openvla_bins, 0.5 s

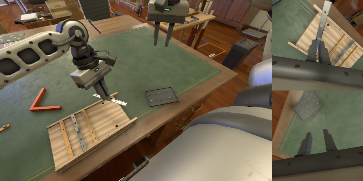R 93 -179 417, 0 64 77, -98 -15 12, 30. L -113 17 409, 23 77 60, -50 62 -60, 7. Base. Head -34 50. Camera 462, 0 -64 -77

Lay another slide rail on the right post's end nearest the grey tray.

128 128 128 128 128 128 69 145 130 139 162 148 189 0 128 128 128 128 128
